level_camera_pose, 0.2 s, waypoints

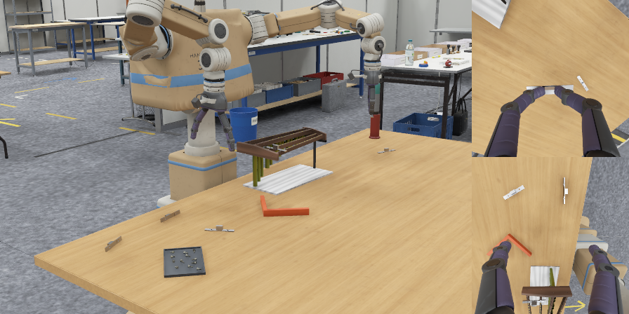R -80 424 1691, -8 100 6, -76 -10 64, 126, tips 0 -74 146, 0 74 147. L 482 446 2175, 0 100 0, 14 0 99, 13, tips 0 14 145, 0 -15 146. Base. Camera 640, -1 27 96, 100 3 0
R480606673492600506424490564126t500500500i500500500 L621611794500600500514500599013t500500500i500500500 B500500500

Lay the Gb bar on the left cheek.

R481606673492600506424490564126 L621612794500600500514500599000t500490496i500513495 B496485500
